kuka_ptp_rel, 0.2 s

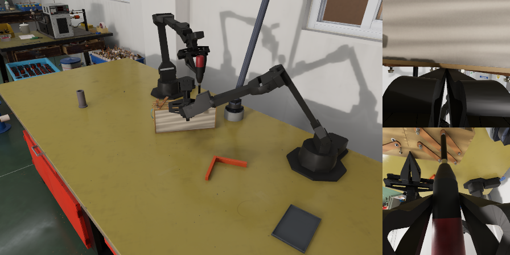R joints 73 -18 113 2 38 -2, 177 -75 268, 20 71 -68, -96 28 1, 36. L joints 49 38 77 78 72 -111, 273 -65 135, -57 -76 -31, 80 -60 -1, 0. Camera 1002 781 664, -58 -64 -50, -74 67 1

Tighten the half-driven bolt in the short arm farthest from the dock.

R: GRIP(25.7)
